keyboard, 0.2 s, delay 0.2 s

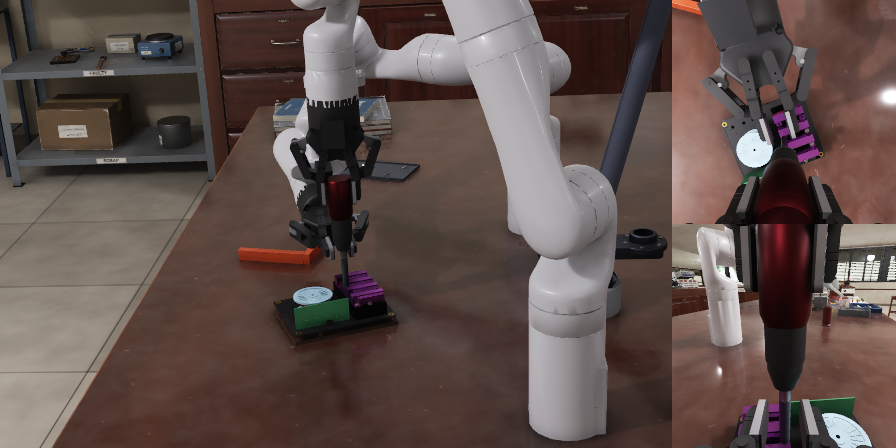R -39 663 1605, 21 17 -96, -98 0 -21, 24. L -32 556 1567, 0 100 5, 100 0 -6, 37. Camera 1524, -2 36 93, 100 7 0

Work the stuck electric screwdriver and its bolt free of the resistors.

L> x10
